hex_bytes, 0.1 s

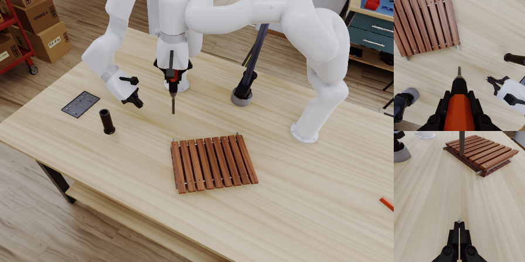R -197 812 795, 69 66 -31, -42 2 -91, 2. L -39 588 715, 1 100 0, -100 1 3, 30. Camera 887, 6 78 62, 100 -8 0

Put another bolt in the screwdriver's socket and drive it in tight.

8B780F9008099067F6FFA8017FF800800800800FFF
